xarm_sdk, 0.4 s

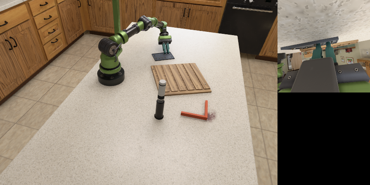R 276 397 21, 34 -73 -58, 91 42 0, 14. Camera 465 -930 772, -22 72 -66, 95 30 1
arm.set_servo_cartesian([276.1, 397.5, 21.4, 179.9, 54.2, 115.0])
arm.set_gripper_position(128)

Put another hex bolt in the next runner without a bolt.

arm.set_servo_cartesian([276.0, 397.5, 21.4, 179.9, 54.0, 115.0])
arm.set_gripper_position(2)
